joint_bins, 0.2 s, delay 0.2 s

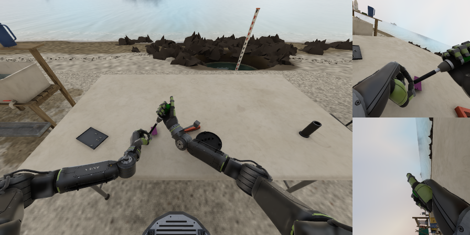R joints 40 11 -66 72 66 35 104, 571 88 211, 17 69 71, 97 0 -23, 0, tips 65 95 80, 22 45 80, 5 36 70, -11 33 67, -29 47 75. L joints 42 49 -84 114 -28 -64 160, 511 144 41, 65 -56 -52, -71 -68 -15, 0, tips 17 -41 106, 19 -53 108, 7 -45 63, -10 -43 56, -22 -42 51. Torso joints 371. Base. Head 0 45. Camera 104 1 582, 71 0 -71, 0 -100 0

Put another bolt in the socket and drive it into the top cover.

129 128 128 127 128 128 129 0 128 128 128 128 128 128 128 128 128 128 128 128 128 128 128 128 128 128 128 128 128 128 0 128 128 128 128 128 128 128 128 128 128 128 128 128 128 128 128 128 128 128 128 128
